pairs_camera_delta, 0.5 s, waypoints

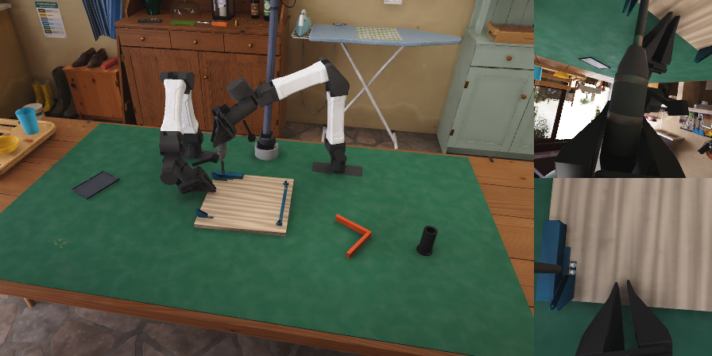R -196 38 1478, 50 68 54, 8 58 -81, 12. L -185 -127 1440, -82 57 7, 31 55 -78, 35. Camera 916, 0 -82 -58

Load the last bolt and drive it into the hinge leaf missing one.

R: position x=-7 y=-23 z=-21 rotation rx=-2.6 ry=-2.6 rz=-1.5 | L: position x=+40 y=-56 z=-88 rotation rx=+0.8 ry=-18.6 rz=-13.6 grip=-10
